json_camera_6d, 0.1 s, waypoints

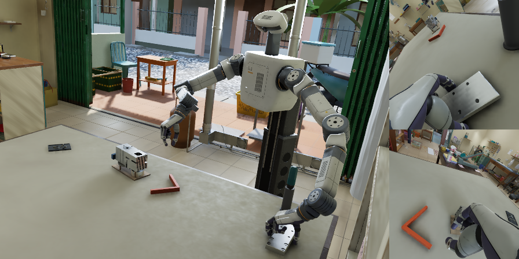R -117 65 1592, -2 99 11, -88 4 -48, 9, tips 15 30 124, 15 65 125, 6 44 74, -10 40 66, -21 39 59. L 325 395 1248, -8 94 34, 85 24 -47, 80, tips 15 1 124, 23 -94 125, 6 -94 125, -10 -40 66, -22 -39 60. Base. Camera 778, 9 -94 -34
{"right": {"position": [-0.117, 0.065, 1.592], "rotation": [0.484, 0.105, -0.869, -0.875, 0.039, -0.482], "gripper": 0.009, "thumb": [0.015, 0.030, 0.124], "index": [0.015, 0.065, 0.125], "middle": [0.006, 0.044, 0.074], "ring": [-0.010, 0.040, 0.066], "little": [-0.021, 0.039, 0.059]}, "left": {"position": [0.325, 0.395, 1.248], "rotation": [0.525, -0.246, 0.815, 0.847, 0.244, -0.472], "gripper": 0.080, "thumb": [0.015, 0.001, 0.124], "index": [0.023, -0.094, 0.125], "middle": [0.006, -0.094, 0.125], "ring": [-0.010, -0.040, 0.066], "little": [-0.022, -0.039, 0.060]}, "base": [0.000, 0.000, 0.000]}

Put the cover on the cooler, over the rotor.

{"right": {"position": [-0.117, 0.065, 1.592], "rotation": [0.485, 0.113, -0.867, -0.874, 0.035, -0.484], "gripper": 0.009, "thumb": [0.015, 0.031, 0.124], "index": [0.015, 0.065, 0.125], "middle": [0.006, 0.044, 0.074], "ring": [-0.010, 0.040, 0.065], "little": [-0.021, 0.040, 0.059]}, "left": {"position": [0.325, 0.395, 1.248], "rotation": [0.525, -0.245, 0.815, 0.847, 0.243, -0.473], "gripper": 0.067, "thumb": [0.015, -0.006, 0.124], "index": [0.023, -0.089, 0.125], "middle": [0.006, -0.089, 0.125], "ring": [-0.010, -0.040, 0.066], "little": [-0.021, -0.039, 0.060]}, "base": [0.000, 0.001, 0.000]}
